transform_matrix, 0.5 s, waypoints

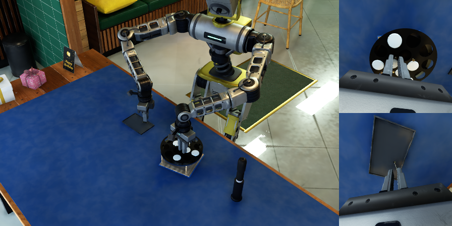R 408 -208 41, 0 0 -100, -93 -36 0, 11. L 544 104 103, 0 1 -100, -25 -97 -1, 14. Base. Camera 1542 733 1280, -63 -44 -64, -57 82 -1
right matrix: 0.355 -0.935 0.002 0.408 -0.935 -0.355 -0.004 -0.208 0.004 0.000 -1.000 0.041; gripper: 0.011
left matrix: 0.967 -0.254 -0.001 0.544 -0.254 -0.967 0.006 0.104 -0.002 -0.006 -1.000 0.103; gripper: 0.014
base: 0.000 0.000 0.000

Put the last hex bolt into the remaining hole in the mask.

right matrix: 0.415 -0.910 0.001 0.410 -0.910 -0.415 -0.004 -0.228 0.004 0.000 -1.000 0.029; gripper: 0.000
left matrix: 0.967 -0.254 0.000 0.544 -0.254 -0.967 0.006 0.104 -0.002 -0.006 -1.000 0.103
